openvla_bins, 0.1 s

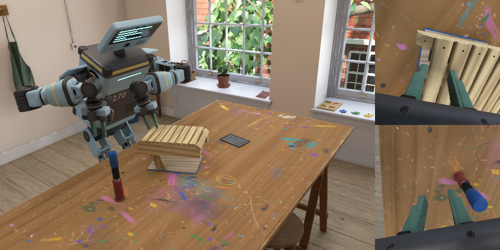R -375 39 1426, 6 91 40, 97 5 -25, 35. L -178 5 1707, 30 89 33, 92 -19 -35, 35. Base. Camera 868, -6 -91 -40

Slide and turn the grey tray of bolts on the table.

128 128 128 128 128 128 81 128 126 127 128 128 128 81 128 128 128
